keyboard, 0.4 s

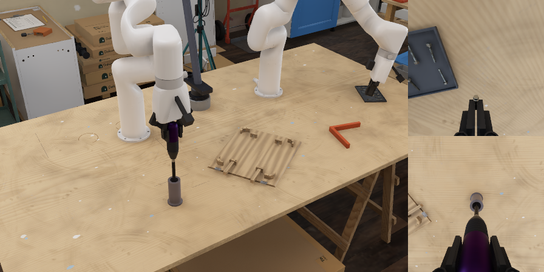R -93 719 1152, 1 100 0, -85 1 -53, 35. L 696 910 1778, -26 96 -8, -14 -12 -98, 2. Camera 983, 0 54 84, 100 0 0

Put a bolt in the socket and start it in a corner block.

R> d59 r26 w32 i5 l2 x34 L> a39 r13 s80 k10 e19 l3 x2
